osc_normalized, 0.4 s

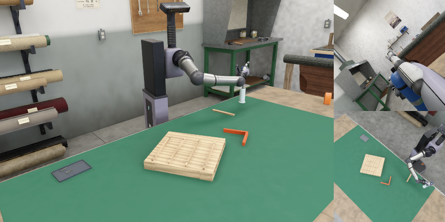R 424 -326 244, 18 97 16, 98 -19 7, 0, tips 57 79 66, 18 37 76, 4 31 71, -9 35 71. Base. Camera -787 -1781 654, 37 85 -37, 91 -41 -4

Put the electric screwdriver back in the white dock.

[0.004, -0.004, -0.150, 0.000, 0.000, 0.000, 0.99, 0.000, 0.000, 0.000, 0.000, 0.000, 0.000, 0.000, 0.000, 0.000, 0.000, 0.000, 0.000, 0.000, 0.000, 0.000]
